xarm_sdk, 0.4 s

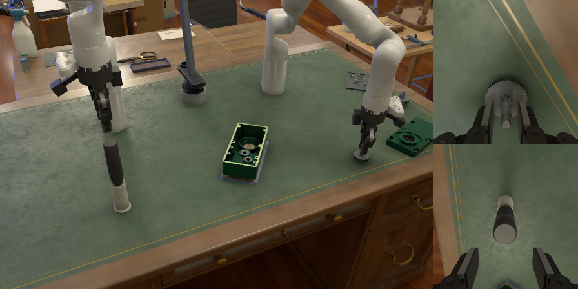R 475 -401 302, 0 0 -100, -100 0 0, 54. L 572 358 57, 0 0 -100, 83 -56 0, 23. Camera 1319 -482 829, -73 32 -60, 40 91 0
right.set_servo_cartesian([474.8, -400.5, 301.6, -179.9, -0.2, -90.1])
right.set_gripper_position(540)
left.set_servo_cartesian([572.2, 358.3, 57.0, -179.8, 0.0, 56.0])
left.set_gripper_position(231)

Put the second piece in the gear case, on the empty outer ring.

right.set_servo_cartesian([474.7, -400.6, 301.5, -180.0, -0.2, -90.1])
left.set_servo_cartesian([571.9, 357.8, 56.1, -179.9, 0.0, 56.0])
left.set_gripper_position(2)
